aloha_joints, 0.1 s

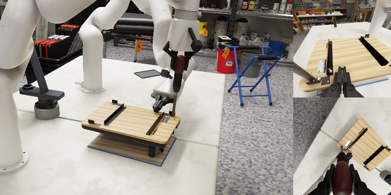R joints 20 25 22 73 -11 86 95, 534 1 299, -3 -5 -100, -81 -59 5, 34. L joints 144 -41 -123 123 49 46 -131, 468 15 118, -24 -88 -41, -96 26 -1, 2. Camera 670 -1010 610, -22 89 -40, 96 26 5
[2.510, -0.711, -2.141, 2.149, 0.859, 0.794, -2.286, 0.02, 0.344, 0.437, 0.384, 1.280, -0.183, 1.509, 1.660, 0.38]

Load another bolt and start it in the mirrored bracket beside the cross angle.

[2.514, -0.712, -2.143, 2.151, 0.858, 0.790, -2.286, 0.00, 0.338, 0.431, 0.387, 1.289, -0.174, 1.499, 1.657, 0.00]
